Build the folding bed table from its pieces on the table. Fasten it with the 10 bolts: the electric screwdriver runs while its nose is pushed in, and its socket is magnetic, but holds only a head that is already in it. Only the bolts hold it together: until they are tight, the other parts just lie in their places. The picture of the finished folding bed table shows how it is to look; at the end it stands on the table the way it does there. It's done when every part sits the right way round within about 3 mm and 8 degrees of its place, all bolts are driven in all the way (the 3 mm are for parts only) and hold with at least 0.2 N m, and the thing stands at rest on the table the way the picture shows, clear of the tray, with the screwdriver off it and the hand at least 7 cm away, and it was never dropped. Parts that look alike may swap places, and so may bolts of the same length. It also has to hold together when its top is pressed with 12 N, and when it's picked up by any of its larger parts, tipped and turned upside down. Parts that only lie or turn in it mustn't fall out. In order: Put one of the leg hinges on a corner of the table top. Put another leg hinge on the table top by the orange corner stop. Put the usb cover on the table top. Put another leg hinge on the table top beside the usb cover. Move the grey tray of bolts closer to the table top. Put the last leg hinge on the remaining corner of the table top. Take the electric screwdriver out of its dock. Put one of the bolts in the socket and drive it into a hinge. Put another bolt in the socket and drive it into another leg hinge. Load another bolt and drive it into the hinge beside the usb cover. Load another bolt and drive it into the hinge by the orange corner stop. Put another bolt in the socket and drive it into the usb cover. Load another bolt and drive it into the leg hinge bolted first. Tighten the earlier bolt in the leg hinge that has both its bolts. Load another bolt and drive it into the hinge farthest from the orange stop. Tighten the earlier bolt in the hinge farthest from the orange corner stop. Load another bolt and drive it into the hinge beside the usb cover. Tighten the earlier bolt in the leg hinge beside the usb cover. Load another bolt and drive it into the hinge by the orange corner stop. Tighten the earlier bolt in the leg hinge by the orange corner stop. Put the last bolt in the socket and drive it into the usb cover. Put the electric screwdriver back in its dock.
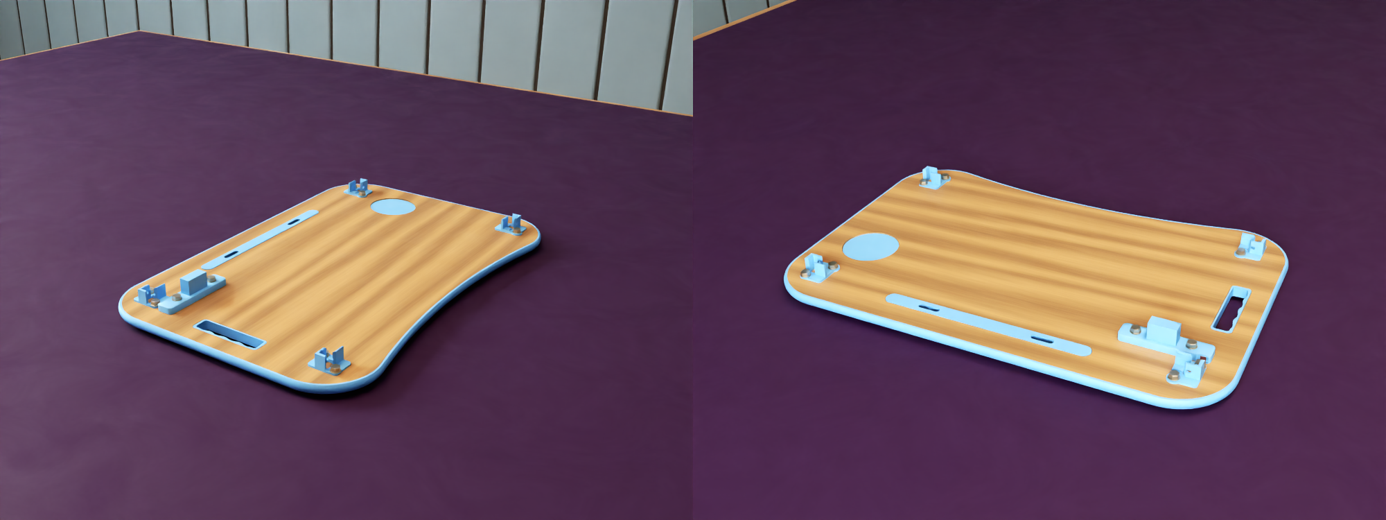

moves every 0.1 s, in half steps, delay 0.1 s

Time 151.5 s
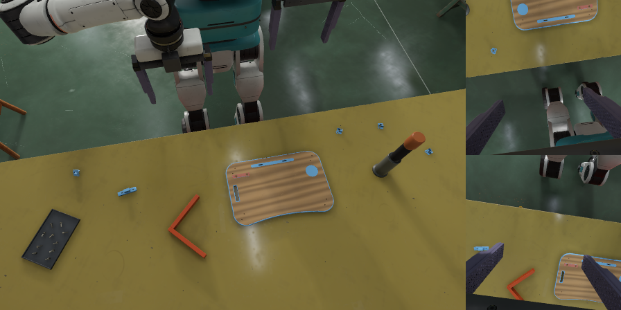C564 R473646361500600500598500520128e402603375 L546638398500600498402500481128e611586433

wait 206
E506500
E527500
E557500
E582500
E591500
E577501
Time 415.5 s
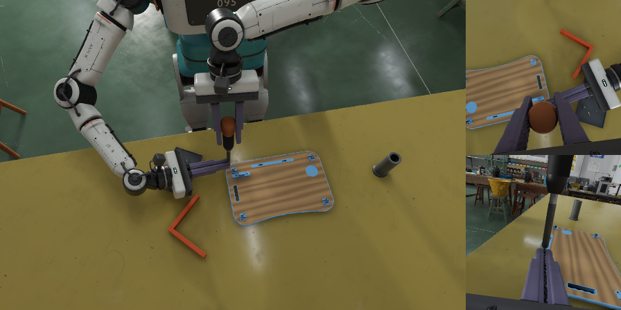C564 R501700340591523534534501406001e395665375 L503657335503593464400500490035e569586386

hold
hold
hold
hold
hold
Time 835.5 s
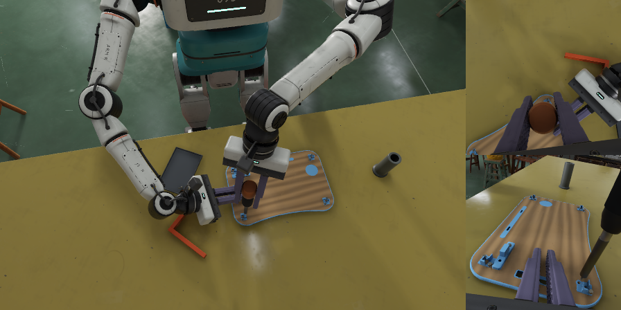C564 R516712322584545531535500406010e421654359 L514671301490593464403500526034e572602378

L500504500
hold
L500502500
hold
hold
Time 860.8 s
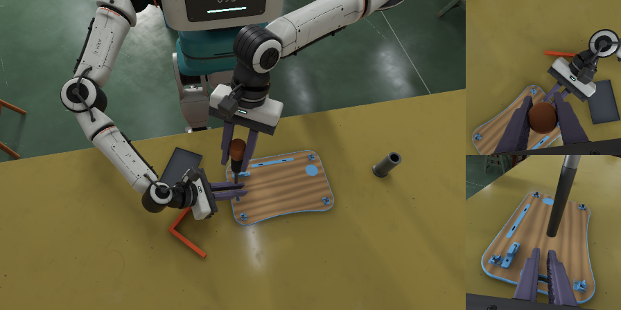C564 R511705322577557528536496407013e412644358 L505648318487593465406500535034e574587385

R406504502460484552500 L483504567502508500500
R400502502460480556500 L484508557502506500500
R396500502464478559505 L486508542502506500500
R394500504468478561500e506416502 L493504526
R398500504470480561500 L498502510500502500500
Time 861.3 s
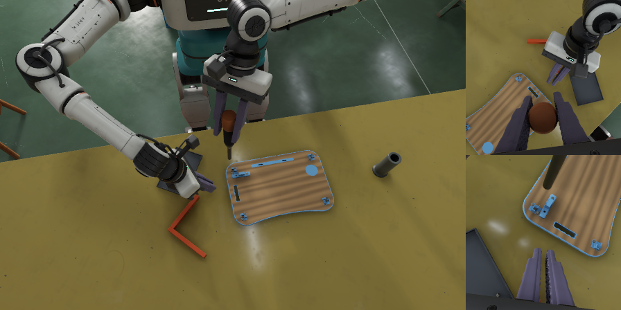C564 R486705323537592509555485418007e402620359 L501649334484593466409500542034e579584388

R406500502474480557500 L500500502
R424508501480484547500
R444516500487488536500
R468522499493492522500
R486526499
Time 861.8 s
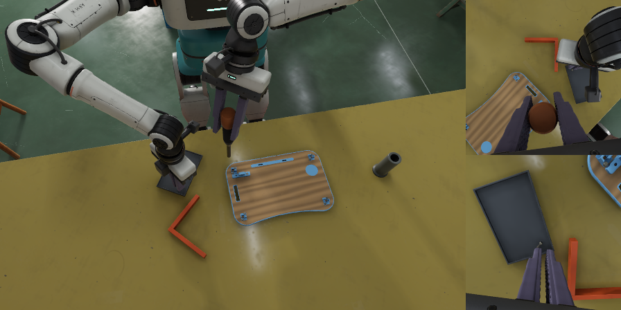C564 R464707324493599489572497430008e407607359 L500649336484593466410500543034e579583388

R496522500500500504500e504522496
R498514500 Le498498506
R500506502e496514500
hold
hold
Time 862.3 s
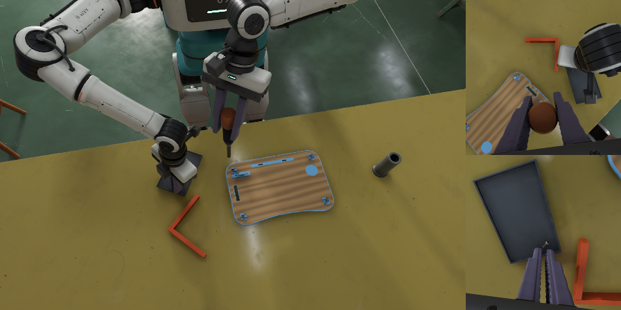C564 R462711324488599488573500431008e408610358 L500649336484593466410500543034e579583389

hold
hold
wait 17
R500500500500500500493
R500502500500506500500
R500502500500516498500
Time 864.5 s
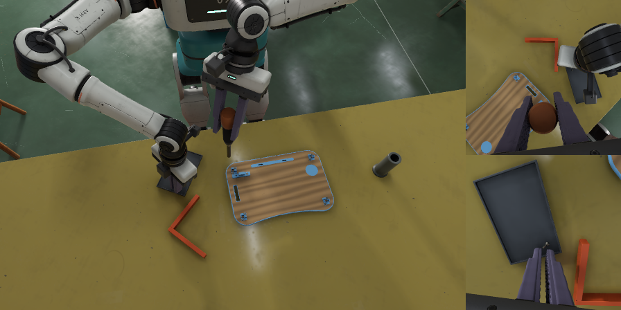C564 R462711324488599488572500431008e408611358 L500649336484593466410500543034e579583389

R500500500502526498500
R498500502502532498500
R498502502500534500500
R498502502500536500500
R500502502500538500500
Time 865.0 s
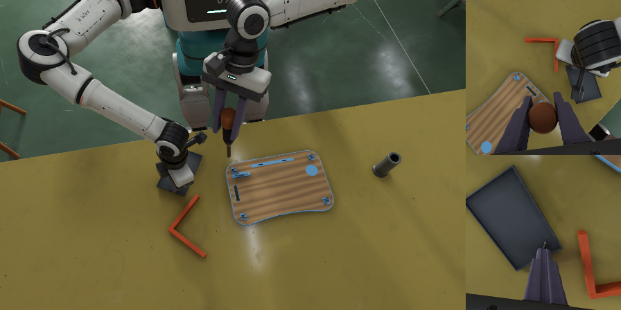C564 R461712324486599492551500414000e409612357 L500649336484593466410500543034e579583389

R500502502500536500500
R498502502500536500500
R498502502500536500500
R498502502500536500500
R498502502500536502500e510496496
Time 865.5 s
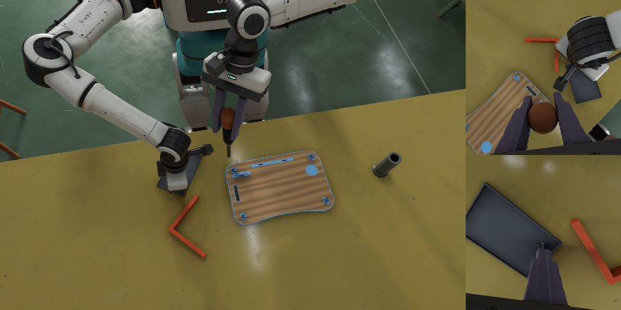C564 R461712324485599498518500402000e411613356 L500649336484593466410500543034e578583389

R498504502500530502500
R498506500500520502500
R500508502500510500500
R504506502
R508504500
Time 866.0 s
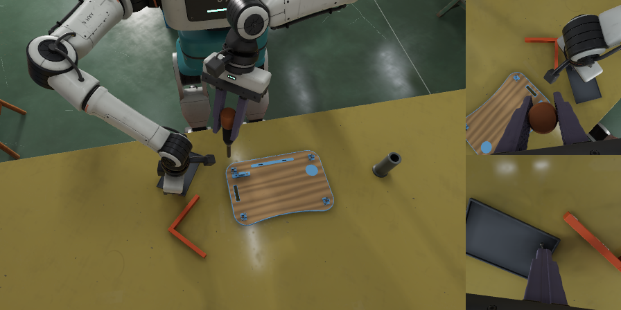C564 R461714325484599501498501400000e413614355 L500649336484593466410500543034e579583389

R512500498
R512500498
R510500500500500500514
R506496502500498496509
R502492504500492492500
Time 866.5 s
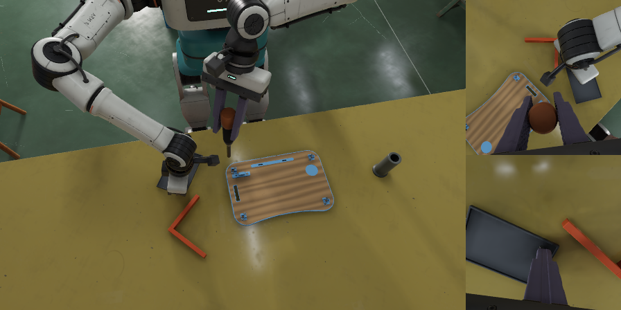C564 R464714325484599501498501400000e415614355 L500649336484593466410500543034e579583389

R498488508498486488500
R496490510501484484500
R498494508500488488500
R500498502
hold
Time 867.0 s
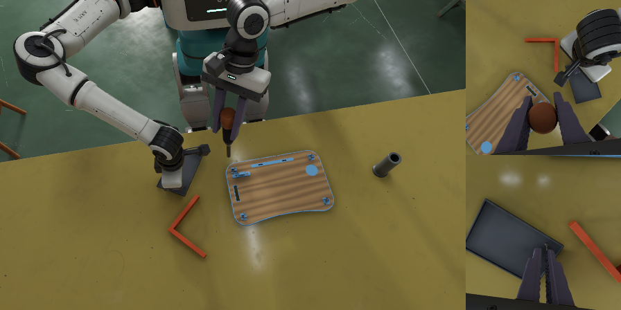C564 R463712327494600499509500400008e406613358 L500649336484593466410500543034e579583389

hold
hold
hold
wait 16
R500502500500498506500
R500506498497494520500
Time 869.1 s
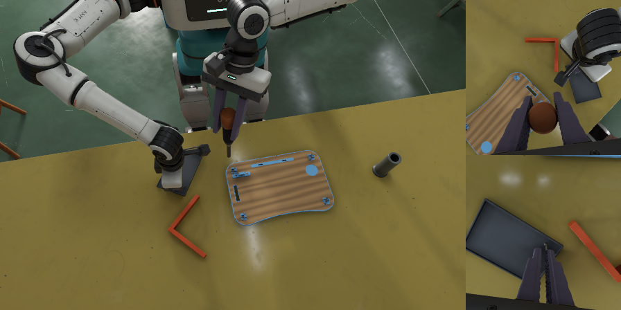C564 R463712326494600500509500400008e406613358 L500649336484593466410500543034e579583389

R500510496497492526500
R500512496499496518500
R498512498500498508500
R498508500
R500504500
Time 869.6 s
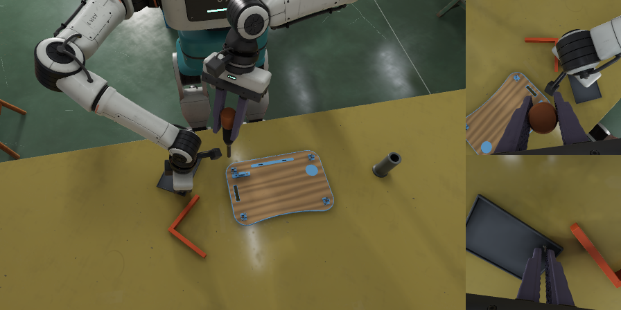C564 R463715326479598498513501401008e416614354 L500649336484593466410500543034e579583389

R502502500
hold
R500500500500500500492
hold
hold
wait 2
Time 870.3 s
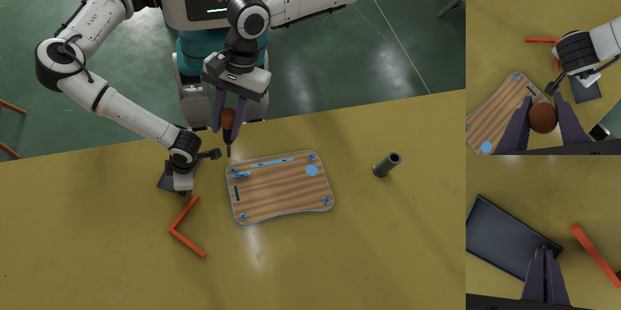C564 R463715326479598498513500401002e417614354 L500649336484593466410500543034e579583389

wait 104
R502500500500500498500
R502498500500500496500
R502492500500500490500
R506484500499500482500
R512480502501500472500
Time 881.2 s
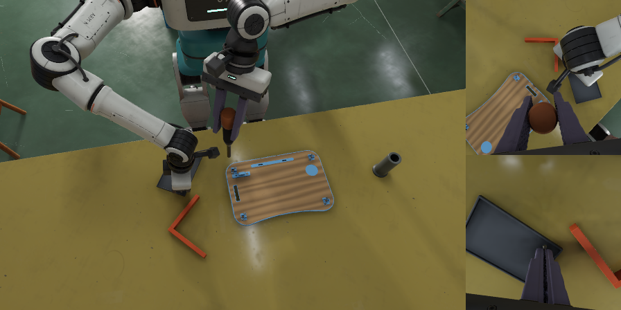C564 R464714326485599498513500401002e414614355 L500649336484593466410500543034e579583389

R522480507508498460500
R534482513514494451500
R543484518516490441500
R553484520519488435500
R555482522521488431500
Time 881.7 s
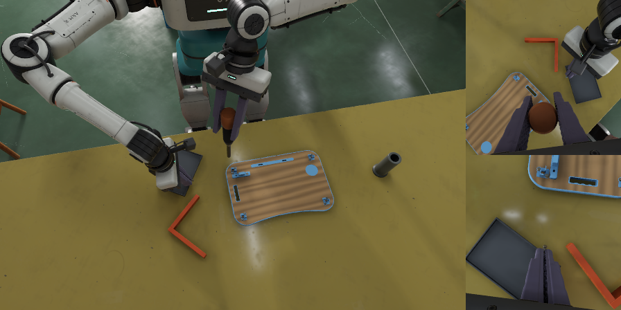C564 R472709329528596508519503402002e396619362 L500649336484593466410500543034e579583389

R553482522521488431500
R553480522519488429500
R553478520517490431500
R549480518514492439500e508568510
R547482520512494450500
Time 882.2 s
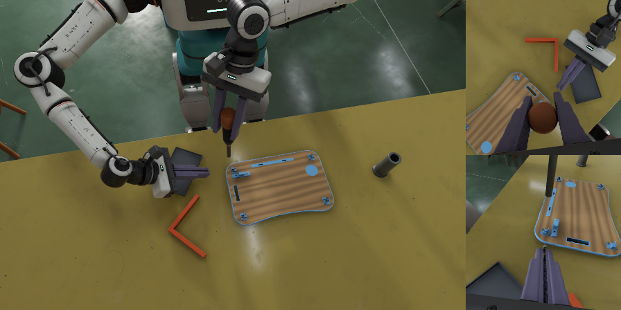C564 R486703334577557528532503405002e388638369 L500649336484593466410500543034e579583389

R547484520507496466500
R545488518503498480500
R541494516
R533498515
R524498509
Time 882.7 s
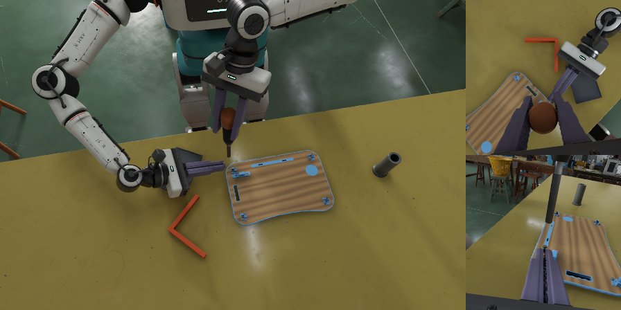C564 R498701338587537532535500406002e392648369 L500649336484593466410500543034e579583389

R514498505
R506498502
R502500502
hold
hold
hold
